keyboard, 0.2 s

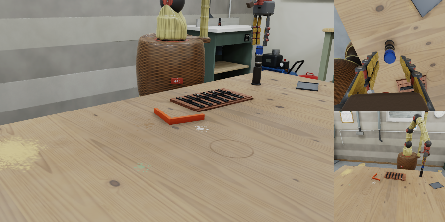R 447 177 1596, 0 100 0, 45 0 -89, 52. Base. Camera 389, 0 32 95, 100 -2 0

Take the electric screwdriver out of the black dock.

> f23 s2 x10
